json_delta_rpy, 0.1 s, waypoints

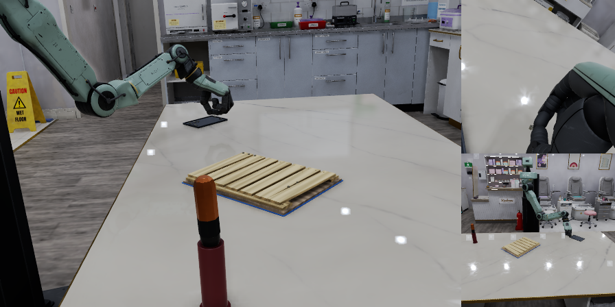R 451 562 52, 2 11 -99, 98 17 4, 0, tips 22 48 128, 25 64 130, 8 53 80, -13 50 71. Base. Camera 870 -999 445, -23 92 -32, 97 22 -5

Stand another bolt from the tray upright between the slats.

{"arm": {"position": {"x": 14.0, "y": -25.8, "z": 0.6}, "rotation": {"roll": 0.6, "pitch": 0.3, "yaw": -2.1}, "thumb": {"thumb_x": 0.0, "thumb_y": 1.9, "thumb_z": 0.2}, "index": {"index_x": 0.0, "index_y": -2.4, "index_z": -1.5}, "middle": {"middle_x": -0.1, "middle_y": -0.1, "middle_z": 0.4}, "ring": {"ring_x": 0.0, "ring_y": -0.1, "ring_z": -0.1}}}
